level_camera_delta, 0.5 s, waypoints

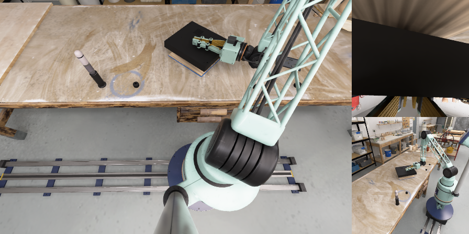R 120 525 721, -87 11 48, -49 -1 -87, 6. Base. Head -26 65. Camera 653, 0 91 42, 100 0 0

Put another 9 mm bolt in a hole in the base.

R499504500500500500498
